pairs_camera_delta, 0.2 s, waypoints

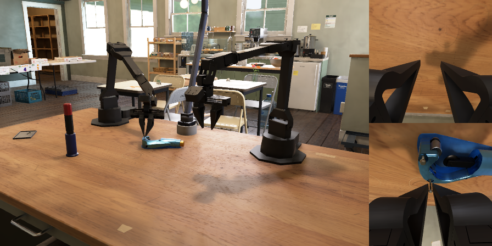R -170 44 1315, -6 91 -42, 100 5 -5, 6. L 76 9 1032, -1 97 26, 84 15 -52, 34. Camera 450, 0 -96 -26

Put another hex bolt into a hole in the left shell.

R: position x=+0 y=+4 z=-1 rotation rx=+0.0 ry=+0.1 rz=-0.1 grip=-6 | L: position x=+0 y=+1 z=+0 rotation rx=+0.2 ry=+0.1 rz=-0.4
